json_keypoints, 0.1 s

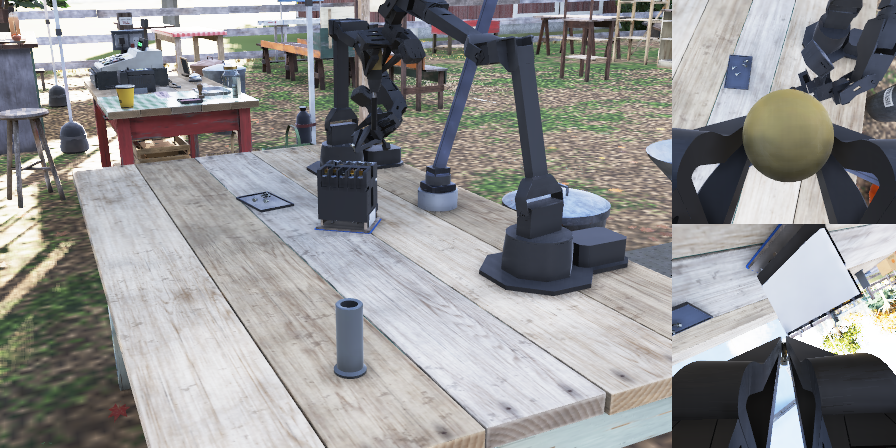R 183 -89 152, 81 47 -35, -32 85 42, 4. L 158 -40 342, 10 -53 -84, -98 -19 0, 35. Camera 897 1484 525, -36 -88 -31, -92 39 -2
{"right": {"points": [86.0, -145.7, 193.9, 186.7, -98.9, 146.9, 179.2, -78.7, 156.9]}, "left": {"points": [145.8, 23.1, 443.2, 131.1, -45.2, 341.8, 185.4, -34.6, 341.9]}}

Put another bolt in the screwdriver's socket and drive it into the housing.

{"right": {"points": [64.9, -145.6, 193.0, 161.7, -84.5, 155.6, 150.9, -68.1, 159.6]}, "left": {"points": [145.8, 23.3, 443.1, 136.1, -44.0, 341.6, 180.4, -35.4, 341.7]}}
